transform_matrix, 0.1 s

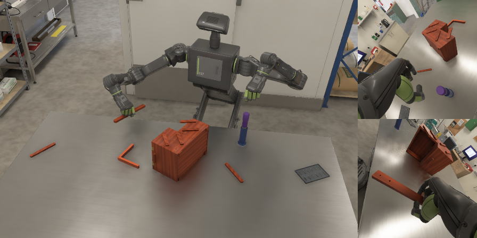R 558 -314 880, 0 0 -100, 30 95 0, 8, tips 17 31 106, 18 63 107, 6 45 63, -10 43 56, -22 42 50. L 410 330 1078, 0 0 -100, -97 26 0, 19, tips 17 -23 107, 17 -71 108, 7 -44 74, -10 -40 66, -22 -39 59. Base. Camera 1953 591 2090, -74 -31 -60, -40 92 1
right matrix: -0.954 0.300 -0.002 0.558 0.300 0.954 0.000 -0.314 0.002 0.000 -1.000 0.880; gripper: 0.008; thumb: 0.017 0.031 0.106; index: 0.018 0.063 0.107; middle: 0.006 0.045 0.063; ring: -0.010 0.043 0.056; little: -0.022 0.042 0.050
left matrix: -0.257 -0.967 -0.001 0.410 -0.967 0.257 -0.002 0.330 0.002 0.001 -1.000 1.078; gripper: 0.019; thumb: 0.017 -0.023 0.107; index: 0.017 -0.071 0.108; middle: 0.007 -0.044 0.074; ring: -0.010 -0.040 0.066; little: -0.022 -0.039 0.059
base: 0.000 0.000 0.000

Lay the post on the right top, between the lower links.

right matrix: -0.917 0.399 -0.003 0.562 0.399 0.917 0.001 -0.295 0.003 -0.001 -1.000 0.903; gripper: 0.000; thumb: 0.018 0.039 0.102; index: 0.019 0.054 0.103; ring: -0.010 0.042 0.056
left matrix: -0.257 -0.967 -0.001 0.410 -0.967 0.257 -0.001 0.331 0.002 0.000 -1.000 1.078; thumb: 0.016 -0.023 0.107; index: 0.017 -0.071 0.107; ring: -0.010 -0.041 0.065
